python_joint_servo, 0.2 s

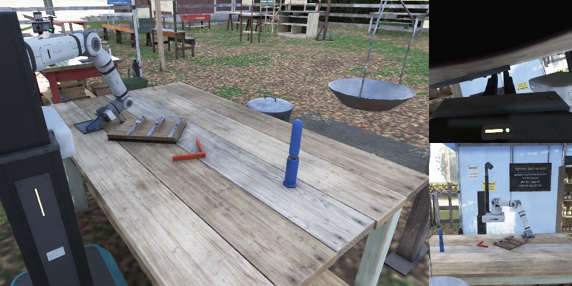R joints 53 82 68 25 93 24, 398 -290 18, -15 90 -40, -98 -9 17, 11. Torso joints 585. Base. Camera -1024 8 578, 73 -53 -44, -59 -81 0
arm.servo_j([0.925, 1.436, 1.192, 0.442, 1.619, 0.414])
arm.gripper.move(0.011)
torso.move(0.585)
base.move(0.000, 0.000, 0.000)

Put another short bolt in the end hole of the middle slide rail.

arm.servo_j([0.925, 1.439, 1.188, 0.442, 1.619, 0.414])
arm.gripper.move(0.008)
